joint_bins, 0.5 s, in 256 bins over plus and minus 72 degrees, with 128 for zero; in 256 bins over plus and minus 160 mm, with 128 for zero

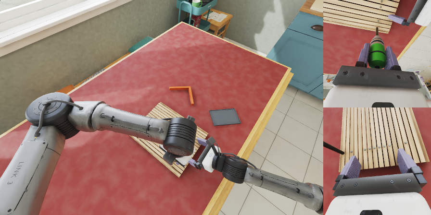R joints 32 59 -74 125 14 -24 -141, 404 -150 48, 54 66 -53, 78 -63 0, 94. L joints 82 11 -91 117 82 -92 66, 351 -46 187, 0 0 -100, -64 -77 0, 37. Torso joints 389. Base. Head 0 58. Camera 230 0 685, 54 0 -84, 0 -100 0

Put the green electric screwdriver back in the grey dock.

128 128 128 128 128 128 128 255 128 128 128 128 128 128 128 75 128 128 128 128 128 128
